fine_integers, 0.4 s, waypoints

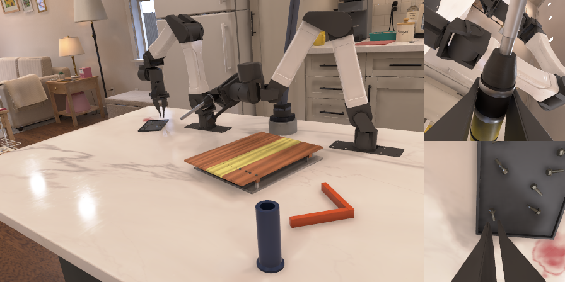R 68 -542 32, 0 0 -100, 74 -67 0, 8. L 159 -178 156, -40 -92 -4, 33 -18 93, 32. Camera 1110 585 411, -73 -60 -32, -61 79 -10
6796,-54191,3165,-28722,-12659,24,824,15949,-17822,15586,16435,-181,-6135,3157

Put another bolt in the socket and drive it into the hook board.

6813,-54057,1723,-28732,-12627,21,824,15969,-17817,15601,16423,-182,-6140,2647
